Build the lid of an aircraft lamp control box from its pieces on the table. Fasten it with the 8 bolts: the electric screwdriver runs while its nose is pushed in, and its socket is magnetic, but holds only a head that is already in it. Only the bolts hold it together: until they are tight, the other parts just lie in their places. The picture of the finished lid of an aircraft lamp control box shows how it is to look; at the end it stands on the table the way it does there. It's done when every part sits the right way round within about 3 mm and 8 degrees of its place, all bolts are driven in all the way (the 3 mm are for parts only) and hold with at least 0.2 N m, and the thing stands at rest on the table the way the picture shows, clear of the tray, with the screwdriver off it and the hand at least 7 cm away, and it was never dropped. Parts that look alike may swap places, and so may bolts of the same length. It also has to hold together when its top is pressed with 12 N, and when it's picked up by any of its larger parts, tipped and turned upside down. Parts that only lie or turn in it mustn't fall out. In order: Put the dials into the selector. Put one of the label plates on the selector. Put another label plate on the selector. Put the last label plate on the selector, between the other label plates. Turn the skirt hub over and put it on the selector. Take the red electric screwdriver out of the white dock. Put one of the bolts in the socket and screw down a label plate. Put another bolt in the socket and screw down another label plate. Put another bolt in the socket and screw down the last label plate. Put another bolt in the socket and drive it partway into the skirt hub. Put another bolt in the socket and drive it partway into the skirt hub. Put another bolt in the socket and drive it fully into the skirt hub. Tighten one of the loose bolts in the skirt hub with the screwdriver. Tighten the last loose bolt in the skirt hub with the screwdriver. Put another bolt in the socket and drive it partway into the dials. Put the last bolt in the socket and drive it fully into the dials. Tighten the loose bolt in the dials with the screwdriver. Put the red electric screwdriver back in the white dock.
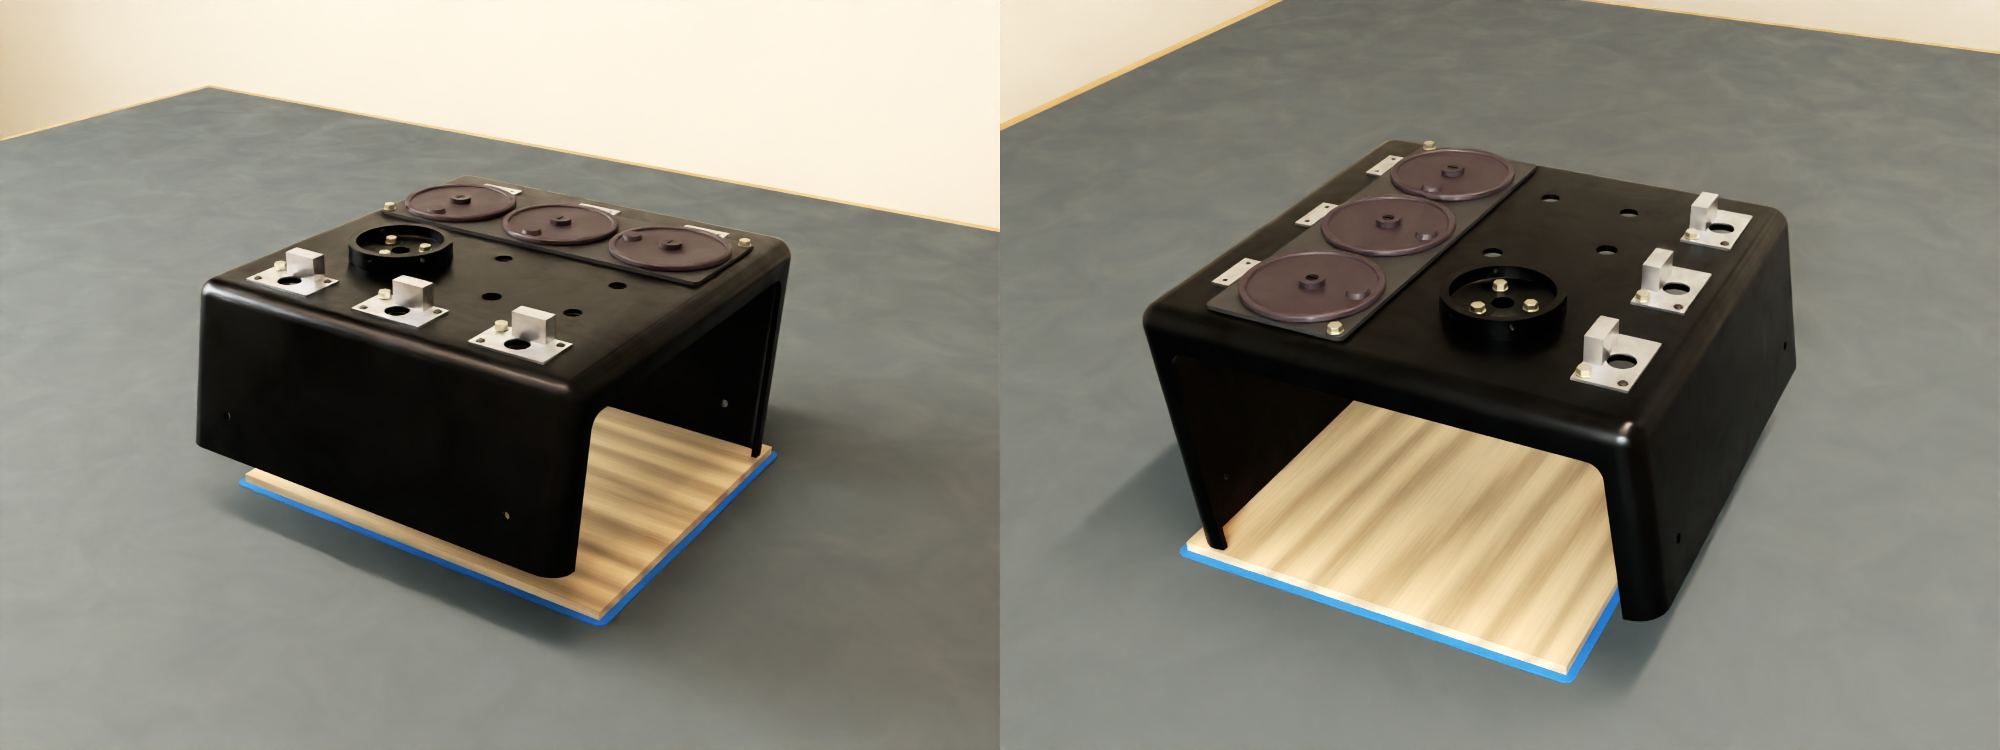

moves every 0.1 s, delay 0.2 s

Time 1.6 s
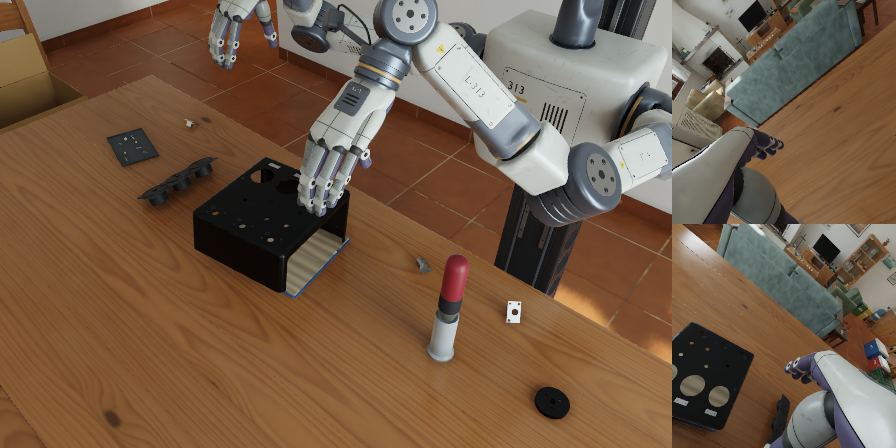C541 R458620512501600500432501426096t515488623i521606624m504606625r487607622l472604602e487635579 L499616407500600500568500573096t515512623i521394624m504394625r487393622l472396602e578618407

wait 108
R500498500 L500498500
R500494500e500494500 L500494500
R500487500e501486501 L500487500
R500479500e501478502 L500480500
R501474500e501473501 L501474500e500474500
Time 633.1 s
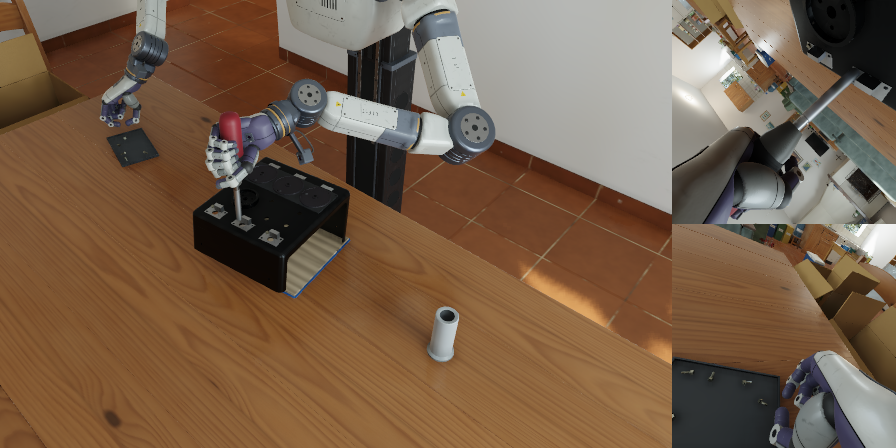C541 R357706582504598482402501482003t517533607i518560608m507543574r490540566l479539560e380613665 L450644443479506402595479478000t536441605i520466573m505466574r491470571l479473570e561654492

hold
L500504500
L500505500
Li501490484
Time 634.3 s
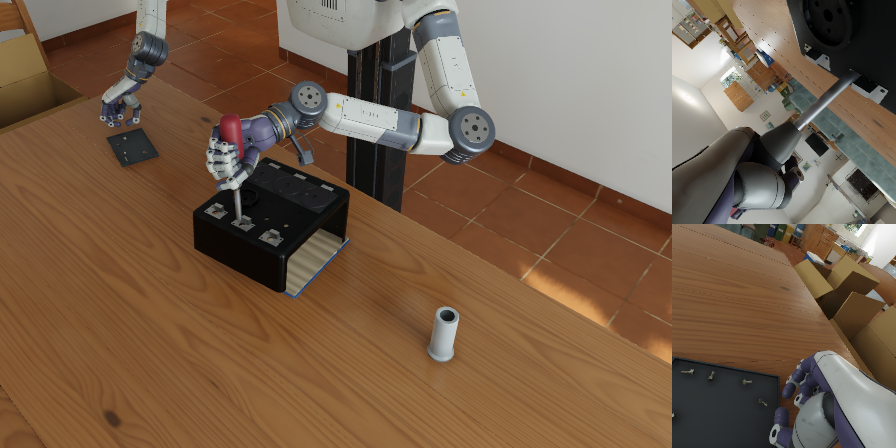C541 R357706582504598482402501482003t517533607i518560608m507543574r490540566l479539560e380613665 L450645443479506403595480478000t536441605i519466573m505466574r491471571l479473570e561654493

L499502501
L499499501m501491477
L499497501
L500497501
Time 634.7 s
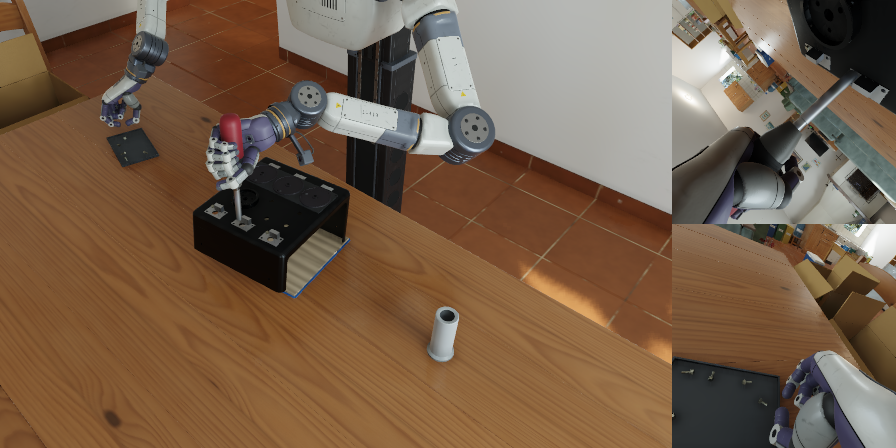C541 R357706582504598482402501482003t517533607i518560608m507543574r490540566l479539560e380613665 L450644443479506402595479478000t536441605i519466573m505466574r491471571l479473570e561654493

L500496500
L500494500
L499493501
L499491503
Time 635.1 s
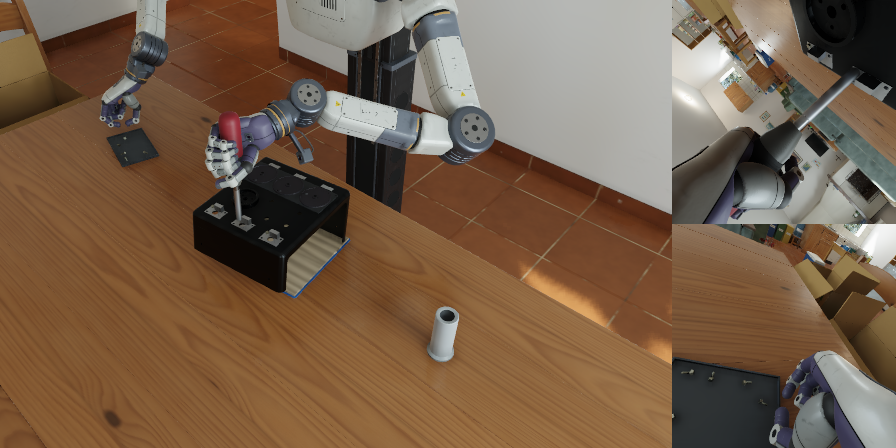C541 R357706582504598483402501482003t517533607i518560608m507543574r490540566l479539560e380613665 L450644443479506403595479478000t536441605i520466573m506466574r491470571l479473570e561654492

L499492503
L498496503
Li500490484
Lm500491477
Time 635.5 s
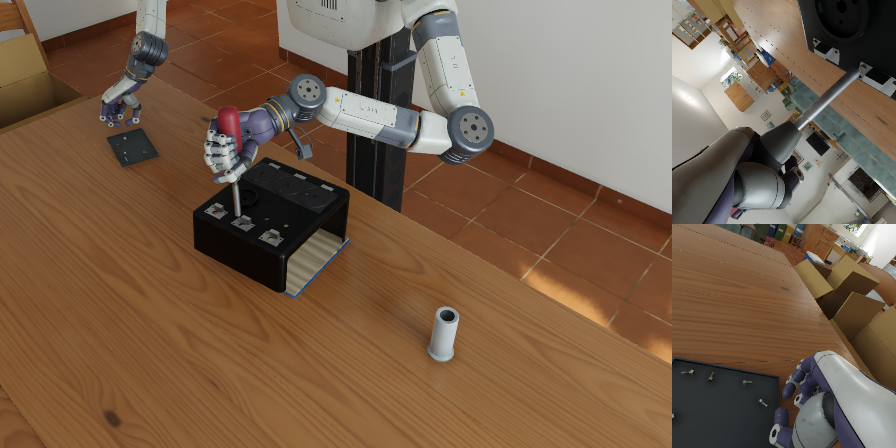C541 R357705582504598482402501482003t517533607i518560608m507543574r490540566l479539560e380613665 L449641444479505402595479478000t536441605i520466573m506466574r491470571l479473570e560653492

hold
Li501490484
hold
hold
hold
hold
hold
Ll498487474
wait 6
Lt499489494
hold
Lr498488475
hold
hold
hold
hold
hold
Lt498488494m500491477
hold
hold
hold
hold
hold
Lr499488475
hold
hold
Lt497488493
Li502490484
hold
Lt498488493
hold
hold
Ll499487474
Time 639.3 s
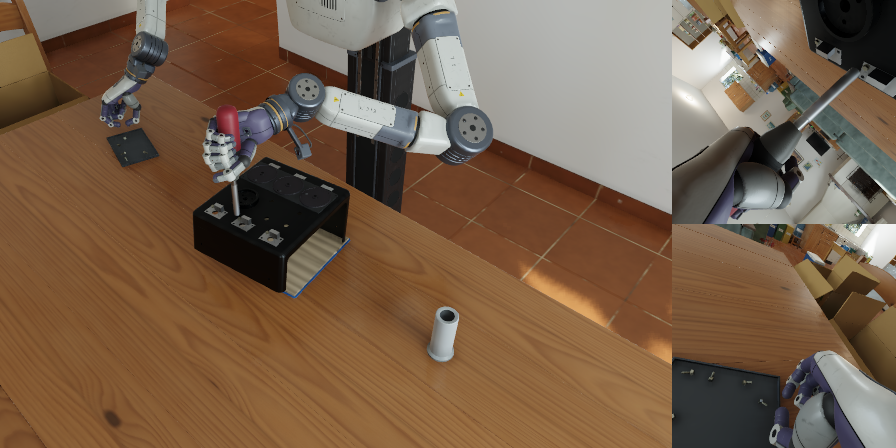C541 R357706582504598483402501482003t517533607i518560608m507543574r490540566l479539560e380613665 L449641444478505402595479478000t536441605i520466573m505466573r491471571l480473570e560653492

Li501490484
hold
Ll498487474
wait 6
Li500490483
hold
hold
hold
hold
hold
Li501490484
hold
Lt499488493
hold
hold
hold
Ll498487475
hold
hold
hold
hold
Lt498489494
hold
hold
Li502490484
R500501499
R500503497
R501507494
R501511492500499500500 Li501490484
R501512492
R500510494
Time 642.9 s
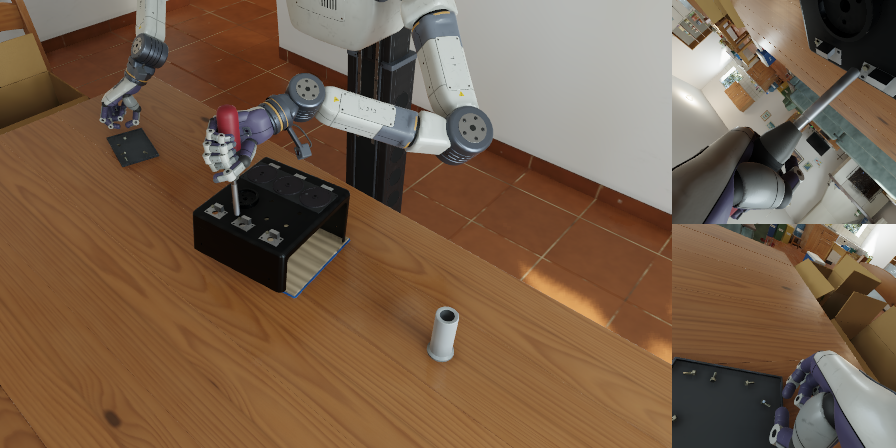C541 R357707581504598483402501482003t517533607i518560608m507543574r490540566l479539560e380614664 L449641444479505402595479478000t536441605i520466573m505466573r491471571l479473570e560653492

R500508496
R500506499 Lt497488494
R500504500
R500503500
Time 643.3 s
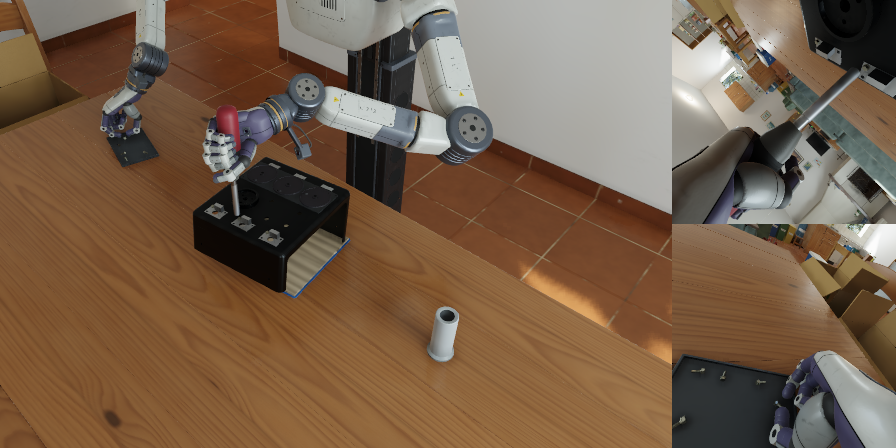C541 R357711578504598483402501481003t517533607i518560608m507543574r490540566l479539560e379617660 L449641444479505402595479478000t536441605i520466573m505466573r491471571l479473570e560653492

hold
hold
Lt498488493
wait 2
Li500490484
hold
R500502500
R501503500t501500500 Li501490484
hold
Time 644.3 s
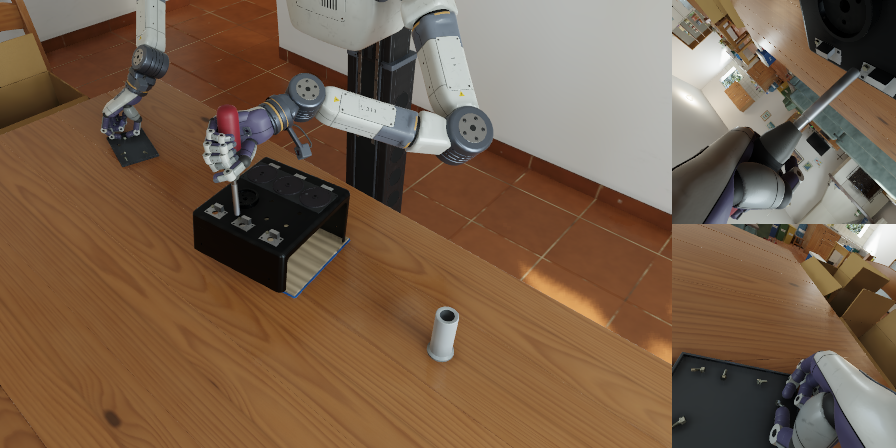C541 R357712578504598483402501481003t517534606i518560608m507543574r490540566l479539560e379618660 L449641444478505402595479478000t536441605i519466573m505466574r491470571l479473570e560653492

R500503501
R500504501
hold
Rt500499501
Ri499501501
hold
Rt499504501i500496501
hold
Rt500504501
R501504501i500495500
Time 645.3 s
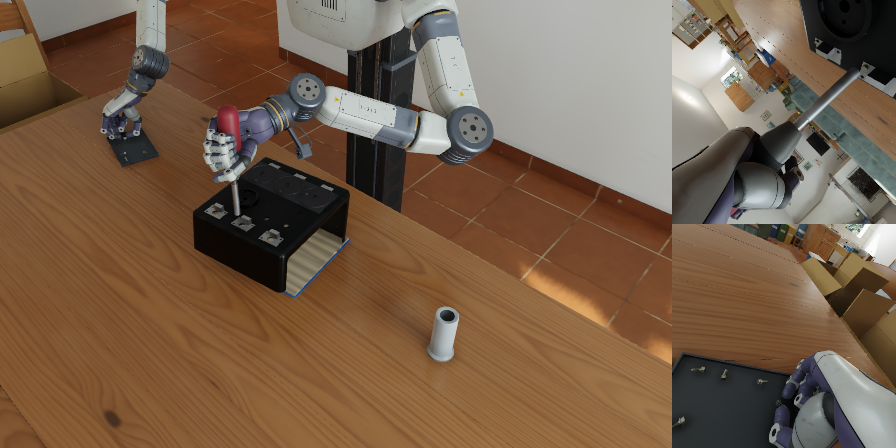C541 R357712578504598482402501481002t518534606i518559607m507543574r490540566l479539560e379618660 L449641444478505402595479478000t536441605i519466573m505466574r491471571l479473570e560653492

hold
Rt500501500i501496500
Rt500499500i500499500 Lr499488475
Rt500501499i500498499m500500497r500500497l500500498 Lt499488493
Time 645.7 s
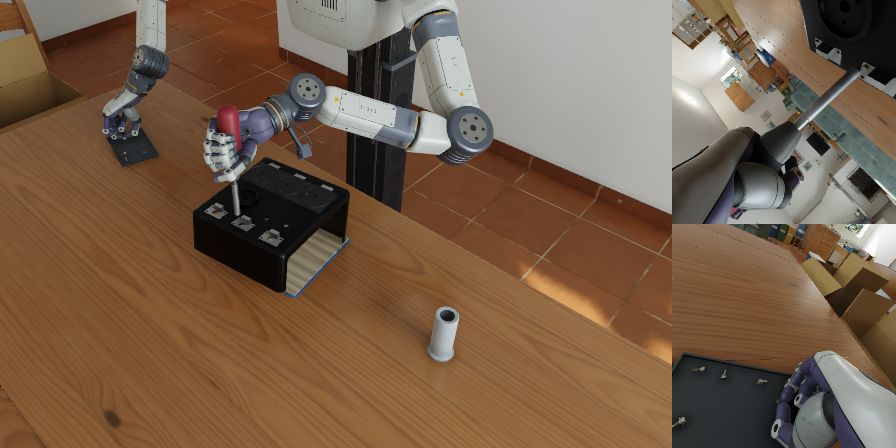C541 R357712578504598482402501481000t518539606i519553607m507543574r490540566l479539560e379618660 L449641444478505402595479478000t536441605i519466573m505466574r491471571l479473570e560653492

hold
Rm500500497l501500497
Rm500500497r500500497l501500497
Rm500500497
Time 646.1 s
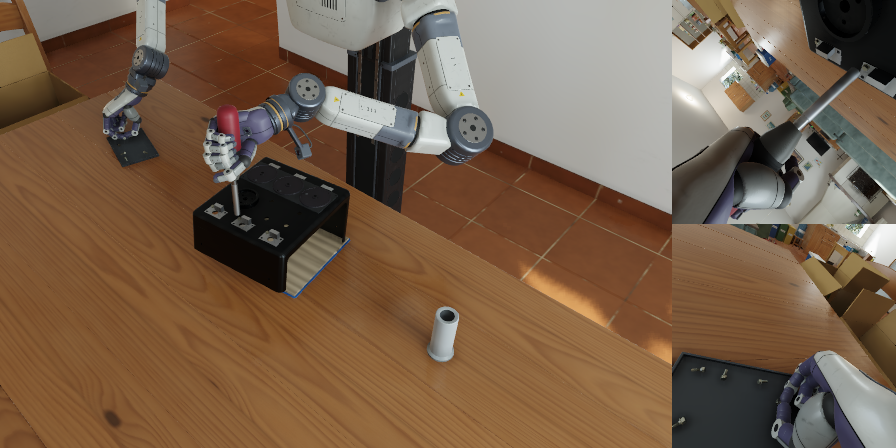C541 R357713578504598482402501481000t518538605i519552607m507544572r490540564l479539558e379618659 L449641444478505402595479478000t536441605i519466573m505466574r491470571l479473570e560653492

Rm500500497r500501497
Rm500500497l500501499e519535521
Rl500501499 Lt498488493
Rr500501499l500501499 Li502490484
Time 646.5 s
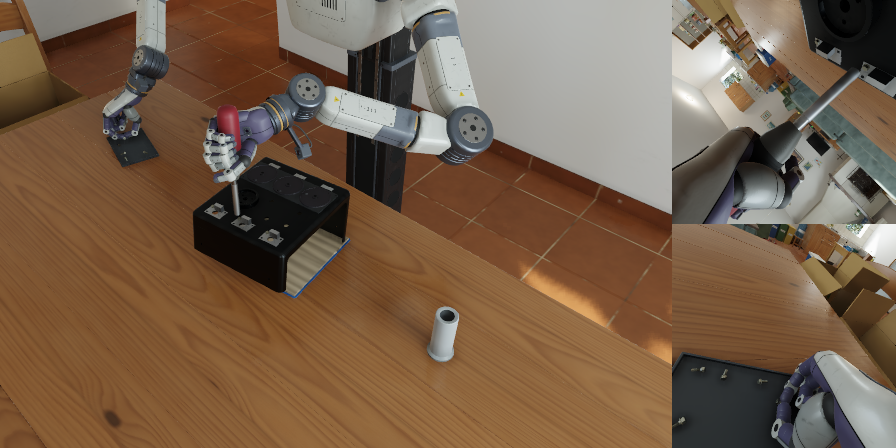C541 R357713578504598482402501481000t518538605i519552607m507544569r490540561l479539555e379618659 L449641444478505402595479478000t537441605i519466573m505466574r491470571l479473570e560653492

Rt500502499i500497499r500501499l500501499
R499501502t500503499m500501498r500501498l500501498
R500499501r500501498 Li501490484
R500496501t500504499m500501497r500501498l500501498
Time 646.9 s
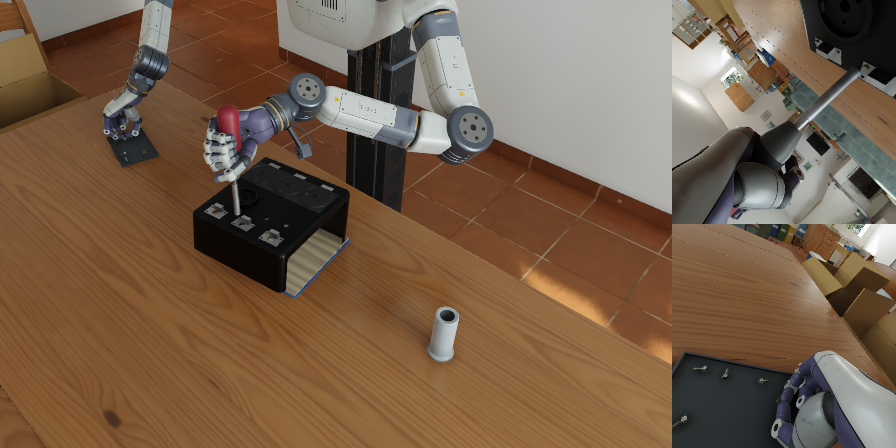C541 R357713578504598482402501481000t518538605i519552607m507544567r490541559l479540554e384626665 L449641444478505402595479478000t537441605i520466573m505466573r491471571l479473570e560653492

R500491501i501497499r500501498
R500485501i501496498
R500483500t501504498l500500499
R500486500 Lt497489494
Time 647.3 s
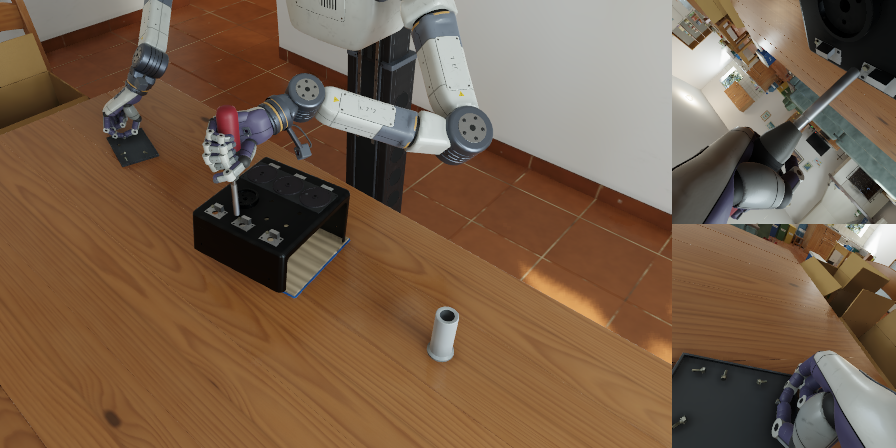C541 R357711578504598483402501481000t518539605i519552607m507545564r490543557l478542552e384625665 L449641444478505402595479478000t537441605i520466573m505466573r491471571l479473570e560653492

R500490500
hold
hold
hold
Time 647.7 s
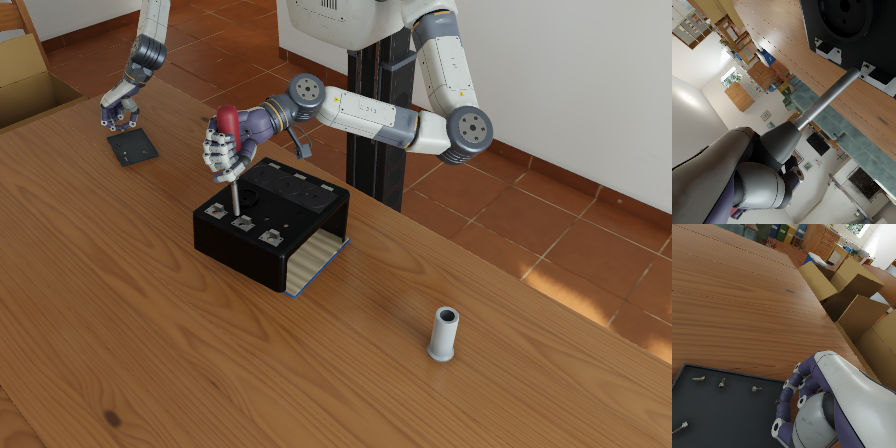C541 R357705578504598483402501481000t518539606i520552607m507545563r490543556l478542551e384623667 L449641444478505402595479478000t536441605i520466573m505466574r491470571l479473570e560653492

hold
hold
hold
Li500490484
hold
hold
hold
hold
hold
Lt499489494i501490484
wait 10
Lt498488494
hold
hold
hold
Li502490485
hold
hold
hold
Lt497488493
Ri501495497
Li501490484
Lt498488493
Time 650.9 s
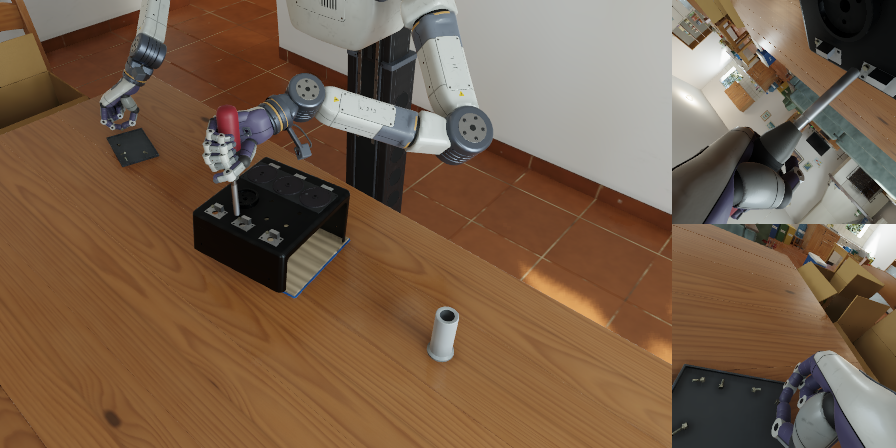C541 R357705578504598483402501481000t518539606i520552607m507545563r490543556l478542551e383623667 L449641444478505402595479478000t536442606i520466573m505466574r491470571l479473570e560653492

hold
hold
hold
hold
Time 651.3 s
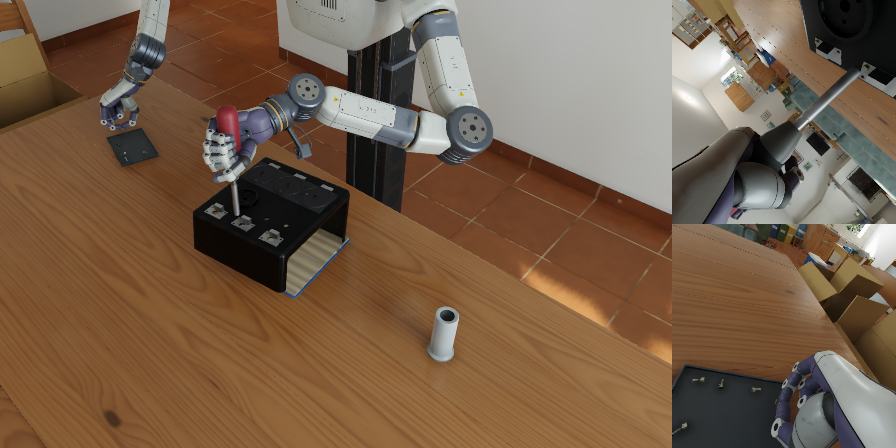C541 R357705578504598483402501481000t518539606i520552607m507545563r490543556l478542551e384623667 L449641444479505402595479478000t536441605i520466573m505466574r491470571l479473570e560653492

hold
Li500490484
R502498498498499499500 L499498503r498488475
R505496494496499498500 L497496506501501500500
R510492488491497495500 L491493513501503500500
R516489481486495492500 L485492520501505500500
R521486475481493490500 L478492529501507500500i501490484
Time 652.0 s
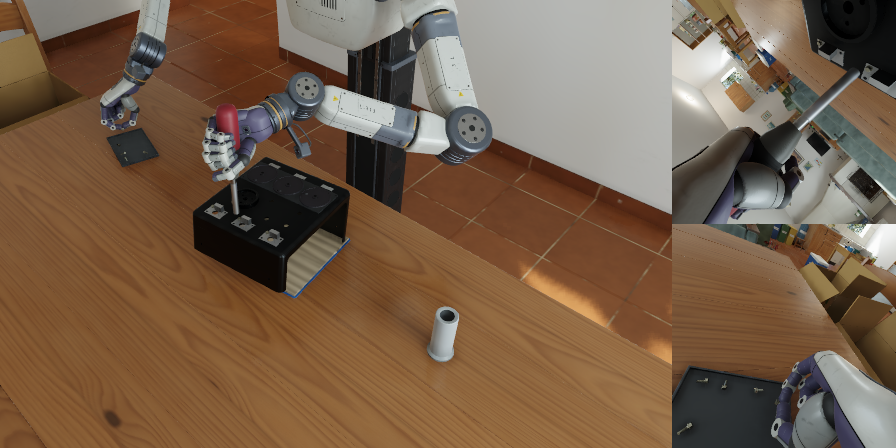C541 R358704577506598480402502480000t518539606i520552607m507545563r490543556l478542551e384622667 L448640445478505403595479477000t536441605i519466573m505466574r491471571l479473570e559653492

R526484469477492488500 L473492535501508500500
R527483467476491486500 L471492539501509499500
R527483466475491486500 L470493539501510499500
R527483466475491487500 L469494539501510500500
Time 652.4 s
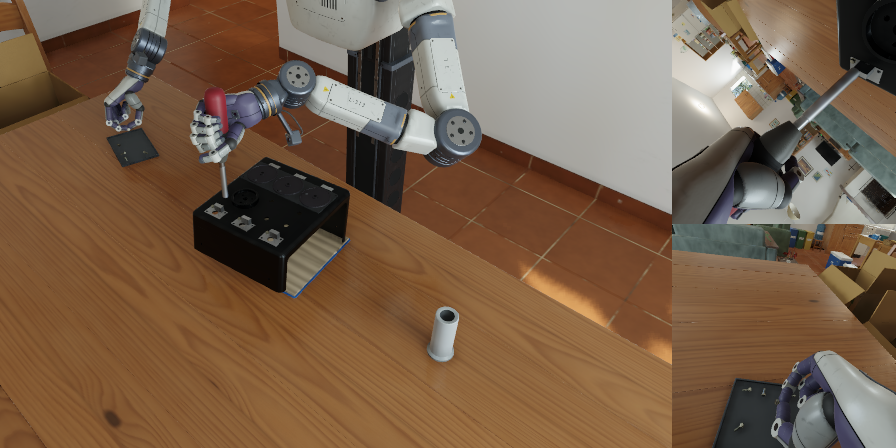C541 R367699566521588458405509471000t518539606i520551607m507545563r490543556l478542551e384621670 L440638456469505405593480469000t536441605i519466573m505466574r491471571l479473570e553655491

R528484466475491487500 L469494538501510500500m501491477
R527484465476491486500t501504498 L469494538500510500500r499488475
R527485466476492486500 L470494538500510500500
R528485465476492486500 L470494538501510500500
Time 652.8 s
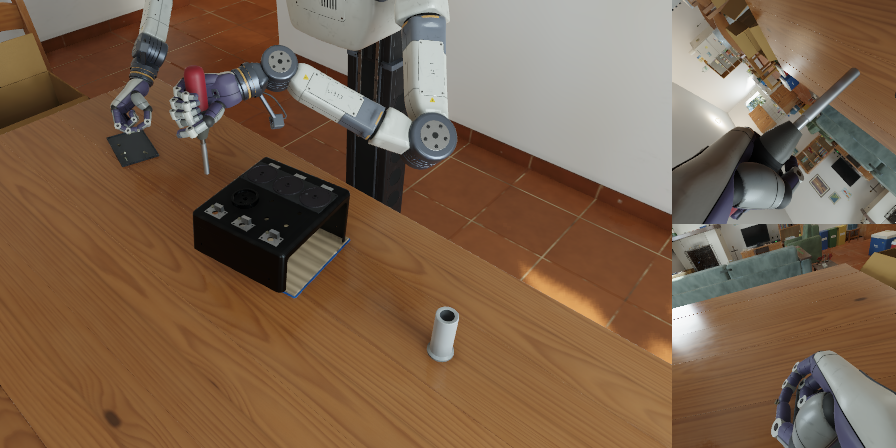C541 R379691551543564436412513455000t518539606i520551607m507545563r490543556l478542551e385626669 L427635472457506410588479457000t536441605i519466573m505466574r491471571l479473570e542656491

R530486464475492486500 L469493539501510500500
R529485463475491487500 L469493538501509500500
R528485464476492487500e515543471 L470494538501509499500
R527485465477492488500 L473495535501509499500
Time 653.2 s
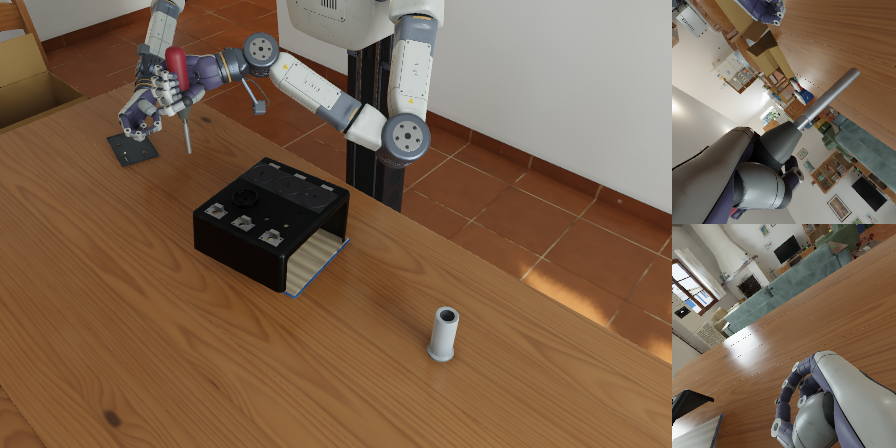C541 R392683536561529426421512440000t518539606i520551607m507545563r490543556l478542551e388639663 L413633488445505417581479445000t536441605i519466573m506466573r491471571l479473570e529657493

R527487467479493488500 L476496531501509499500
R523488472483494491500 L483497523501506500500
R518490479489496494500 L489499514501504500500i502490484
R512493487494498497500 L495501507m500491477
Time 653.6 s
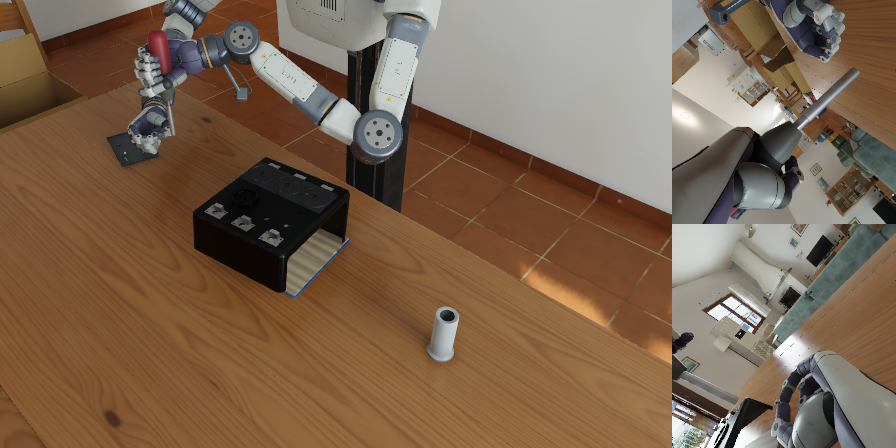C541 R403676522571494430430504429000t518539606i520551607m507545563r490543556l478542551e394655650 L401631502435505424574479436000t536441605i519466573m506466573r491471571l479473570e517657496

R509494492 L499501503
R505496496 Li501490484
R503497498
R501499499 Ll498487474
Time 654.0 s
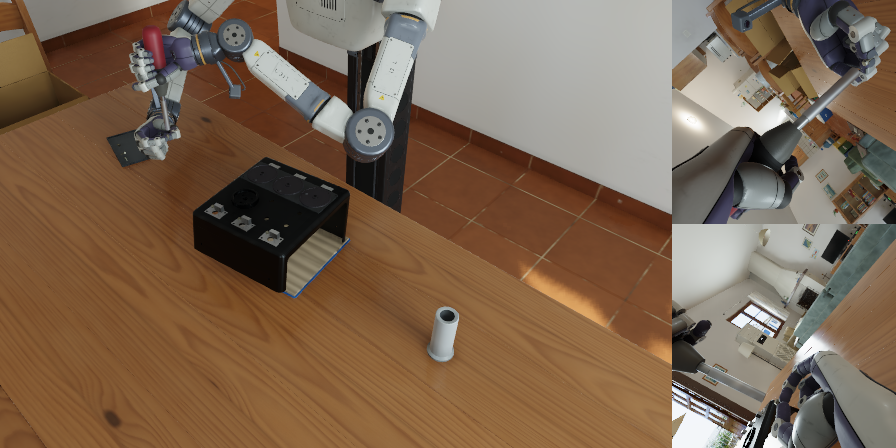C541 R409672515573482434433500426000t518539606i520551607m507545563r490543556l478542551e397660643 L398631506433505426572480433000t536441605i520466573m506466573r491471571l479473570e514657497

L500500500500500499500
hold
hold
hold
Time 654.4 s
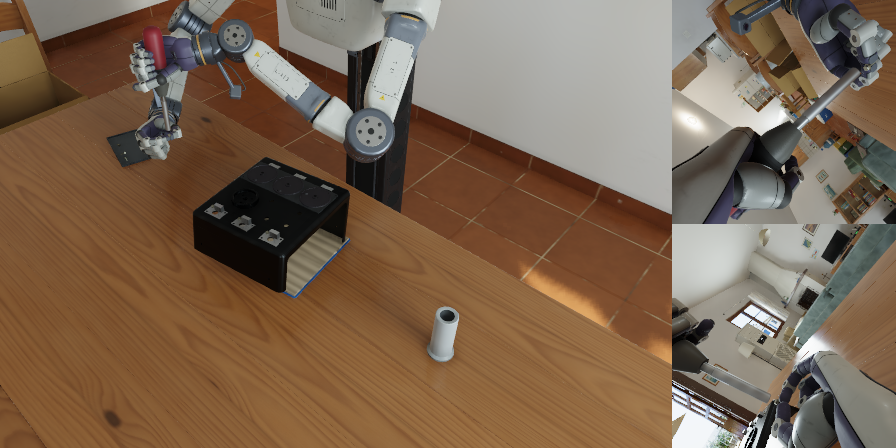C541 R410671515573483434433500426000t518539606i520551607m507545563r490543556l478542551e397660642 L398632506433505426572479433000t536441605i520466573m506466573r491471571l479473570e515657497

R500499500
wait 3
Ri500496498
hold
hold
Rt502505498
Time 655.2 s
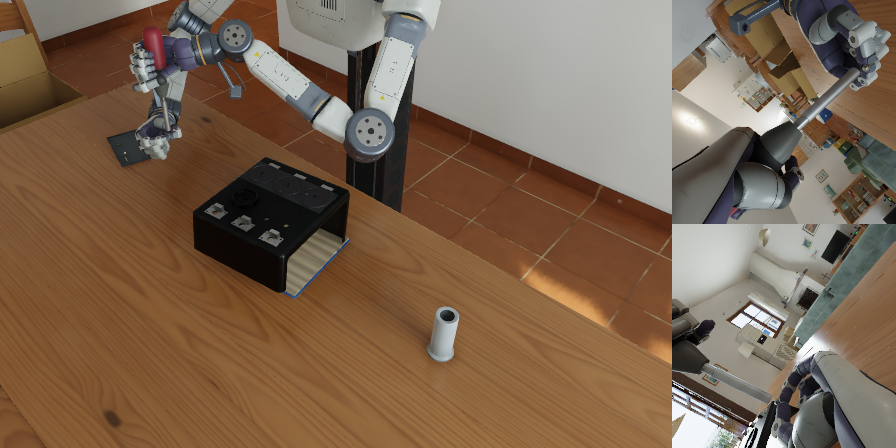C541 R410671515573483434433500426000t518539606i520551607m507545563r490543556l478542551e397660642 L398631506433505426572479433000t536441605i520466573m506466573r491471571l479473570e515656497

hold
hold
hold
Li500490484
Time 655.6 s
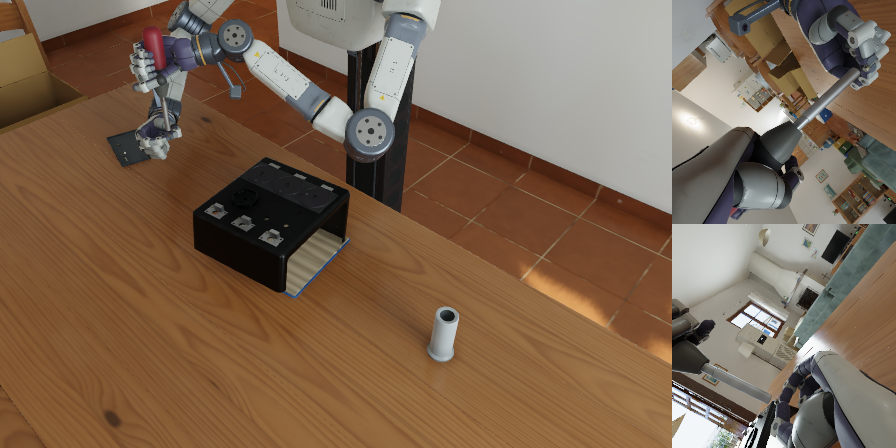C541 R410671515573483434433500426000t519539606i520551608m507545563r490543556l478542551e397660642 L398632506433505426572479433000t536441605i520466573m506466573r491471571l479473570e515656497

hold
hold
Li501490484
Rt500504498
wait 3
Lm500491477
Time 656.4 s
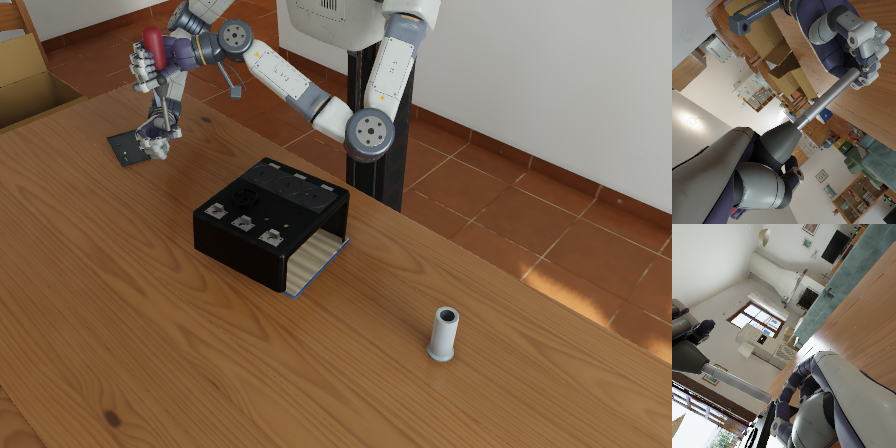C541 R410671515573483434433500426000t519539606i520551608m507545563r490543556l478542551e397660642 L398632506433505426572479433000t537441605i519466573m505466573r491471571l479473570e515656497

hold
Lr499488475
Lt499489494
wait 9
R501500500500499499500 L500499501501501499500
R500500500500497499500 L499499501501503499500t498488494
R500500500499494500500 L499498501500506500500
R500500500500492501500 L498498502500509500500
R500500500500491501500 L497498502501509500500t498488493i502490484
R500500500500492500500 L497499502501508499500
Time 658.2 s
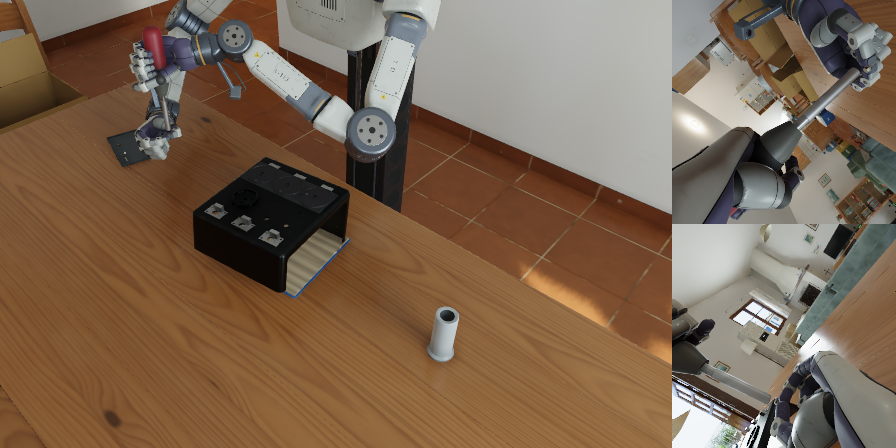C541 R410671515575482437436500423000t519539606i520551608m507545563r490543556l478542551e395658641 L398631507430505429569479430000t536441606i519466573m505466573r491471571l479473570e515655495

R500501500500494500500 L499500502501505499500
R500500500 L500499501
Ll499487475
Li501490484
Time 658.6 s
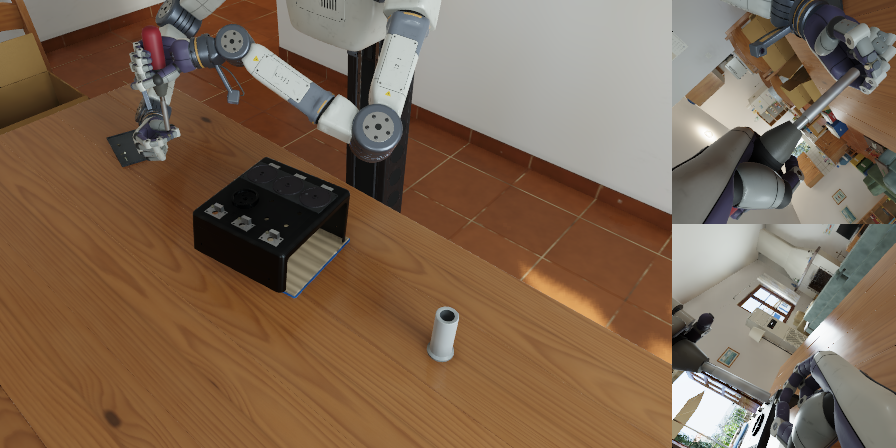C541 R410671515582482446445500417000t519539606i520551608m507545563r490543556l478542551e391654637 L396631508423505437561479424000t537441605i520466573m505466573r491471571l479473570e518652491

Lt497488493
hold
hold
Ll498487475
hold
hold
hold
Li501490484
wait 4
Lt498488494
hold
hold
hold
Ll498487475
hold
hold
Lt498488492
hold
hold
Rt499504497 Li500490483
hold
hold
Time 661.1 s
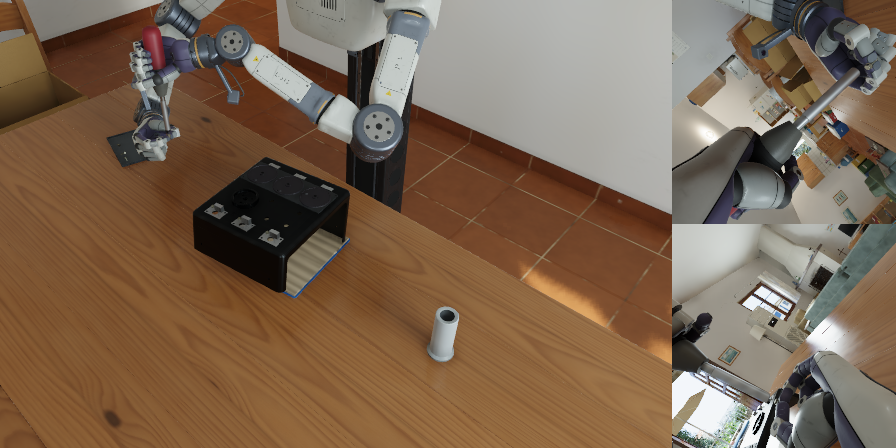C541 R410671515582482446445500416000t519539606i520551608m507545563r490543556l478542551e391654637 L396631508422505437561479423000t536440604i520466573m505466573r491471571l479473570e518652491

Lt499489494
Rt500505498
hold
Li501490484
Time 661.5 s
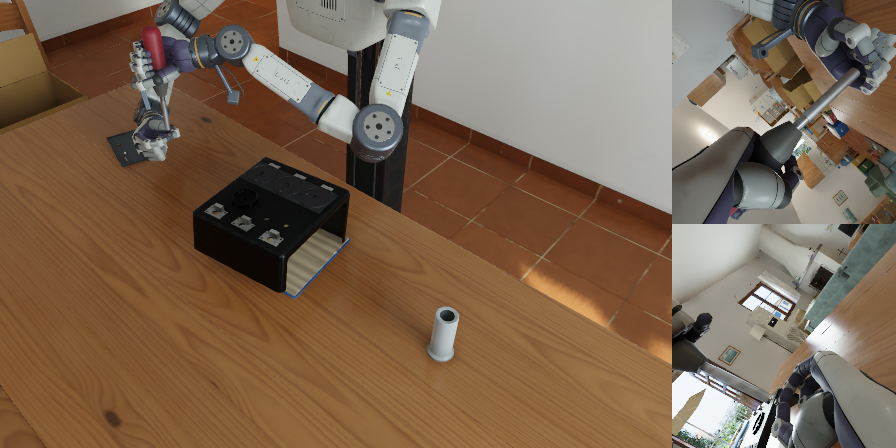C541 R410671515582482446445500416000t518539606i520551608m507545563r490543556l478542551e391654637 L396631508422505437561479423000t536441604i519466573m505466573r491471571l479473570e518652491

Lt498489494
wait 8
L500500500500501499500
L500501499
L500502498i502490484
R501499500 L500503498
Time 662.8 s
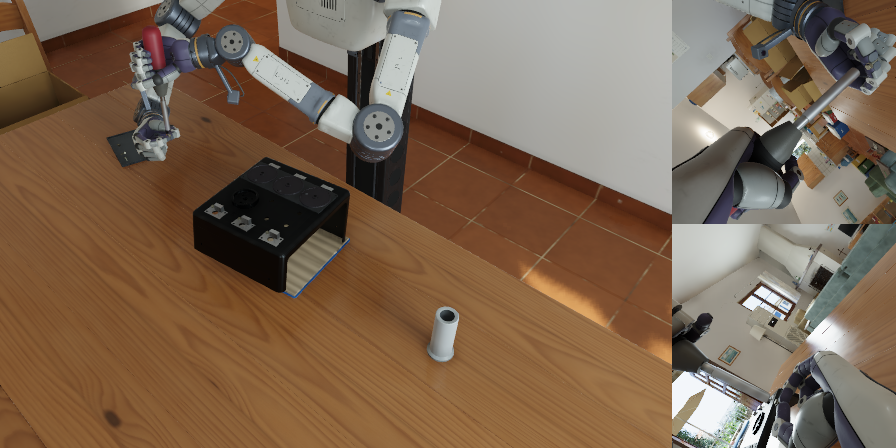C541 R410671515582482446445500416000t518539606i520551608m507545563r490543556l478542551e391654637 L396631508422505437560479423000t536441605i519466573m505466573r491471571l479473570e518651491

L500504498
L500503498
L500502499i501490484
L500501500
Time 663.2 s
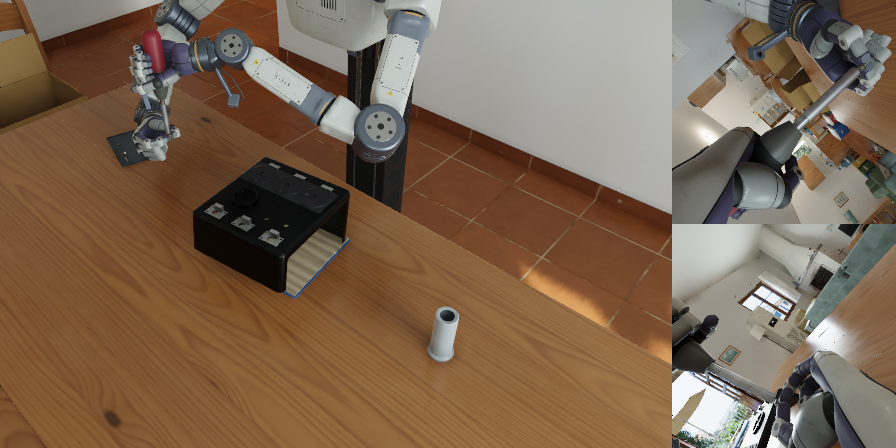C541 R410671515582482446445500416000t518539606i520551608m507545563r490543556l478542551e391654637 L396633507422505438560479423000t536441605i520466573m505466573r491471571l479473570e519651491

L500501500
Rt501504498 L500501500r498488475
L500501500
hold
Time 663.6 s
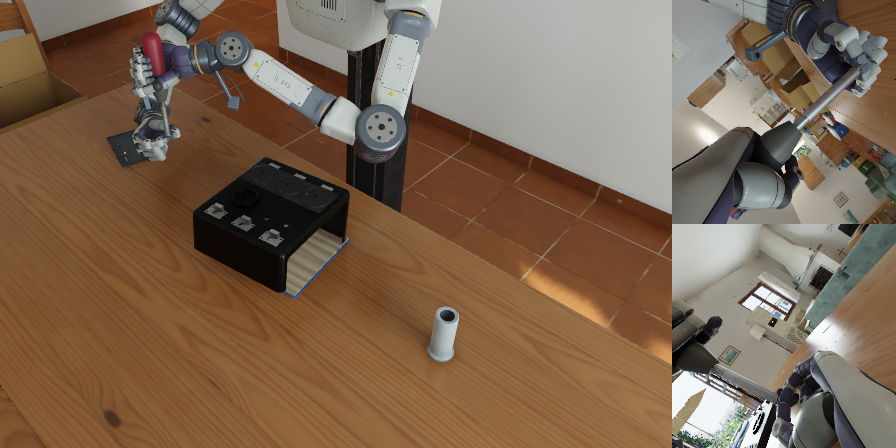C541 R410671515582482446445500416000t518539606i520551608m507545563r490543556l478542551e391654637 L396634506422505438560479423000t536441605i520466573m505466573r491471571l479473570e519652491

R500499500 L501500500
L501500500
L502500501
Lt497489494
L500500502
